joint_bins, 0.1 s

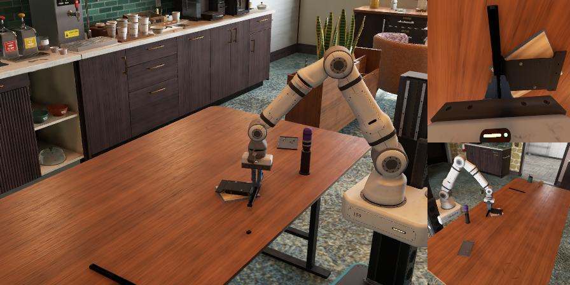R joints 57 26 115 0 39 -85, 315 -399 44, 0 0 -100, 47 -88 0, 7. Torso joints 380. Base. Camera 1685 611 930, -69 -62 -39, -67 74 0

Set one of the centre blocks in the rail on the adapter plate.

128 128 128 128 128 128 0 128 128 128 128
